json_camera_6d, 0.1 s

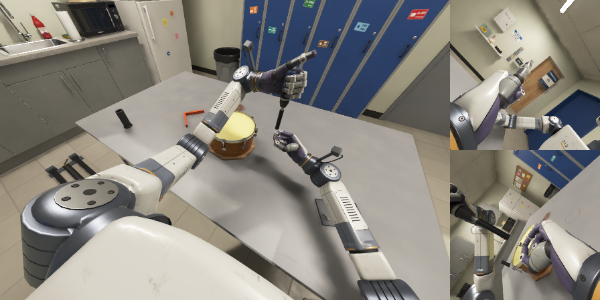R 182 -48 582, -96 -26 4, 22 -73 65, 0, tips 18 41 105, 19 54 107, 7 45 63, -10 43 56, -22 42 51. L 184 -163 375, 6 63 -78, -98 20 8, 0, tips 66 -95 80, 22 -40 73, 5 -39 71, -11 -36 69, -28 -40 71. Base. Head 32 48. Camera 564, 0 -67 -74
{"right": {"position": [0.182, -0.048, 0.582], "rotation": [0.143, -0.635, -0.759, 0.225, -0.726, 0.649], "gripper": 0.000, "thumb": [0.018, 0.041, 0.105], "index": [0.019, 0.054, 0.107], "middle": [0.007, 0.045, 0.063], "ring": [-0.010, 0.043, 0.056], "little": [-0.022, 0.042, 0.051]}, "left": {"position": [0.184, -0.163, 0.375], "rotation": [-0.202, -0.753, -0.626, -0.977, 0.197, 0.078], "gripper": 0.000, "thumb": [0.066, -0.095, 0.080], "index": [0.022, -0.040, 0.073], "middle": [0.005, -0.039, 0.071], "ring": [-0.011, -0.036, 0.069], "little": [-0.028, -0.040, 0.071]}, "base": [0.000, 0.000, 0.000], "head": [0.566, 0.831]}

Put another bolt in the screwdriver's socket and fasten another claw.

{"right": {"position": [0.182, -0.048, 0.581], "rotation": [0.144, -0.634, -0.760, 0.225, -0.727, 0.649], "gripper": 0.000, "thumb": [0.019, 0.051, 0.102], "index": [0.023, 0.038, 0.092], "middle": [0.007, 0.044, 0.063], "ring": [-0.010, 0.044, 0.056], "little": [-0.021, 0.041, 0.052]}, "left": {"position": [0.184, -0.153, 0.385], "rotation": [-0.200, -0.750, -0.630, -0.977, 0.198, 0.075], "gripper": 0.000, "thumb": [0.064, -0.096, 0.080], "index": [0.022, -0.040, 0.069], "middle": [0.005, -0.040, 0.067], "ring": [-0.011, -0.038, 0.065], "little": [-0.028, -0.040, 0.069]}, "base": [0.000, 0.000, 0.000], "head": [0.565, 0.831]}
